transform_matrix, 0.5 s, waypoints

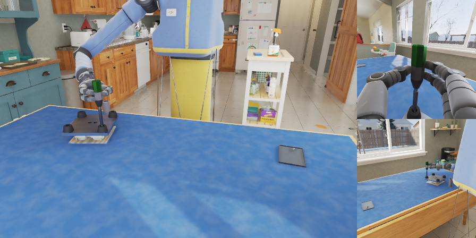R 851 -142 223, 70 72 0, 72 -70 0, 25, tips 0 -22 175, 15 26 179, -15 26 178. Base. Camera 1710 476 522, -88 -28 -38, -30 95 0
matrix: -0.001 0.715 0.699 0.851 0.000 -0.699 0.715 -0.142 1.000 0.001 0.001 0.223; gripper: 0.025; thumb: 0.000 -0.022 0.175; index: 0.015 0.026 0.179; middle: -0.015 0.026 0.178
base: 0.000 0.000 0.000

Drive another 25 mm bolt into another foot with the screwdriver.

matrix: -0.002 0.715 0.699 0.849 0.000 -0.699 0.715 -0.137 1.000 0.001 0.001 0.224; gripper: 0.011; thumb: 0.000 0.007 0.160; index: 0.015 0.000 0.169; middle: -0.015 0.002 0.170
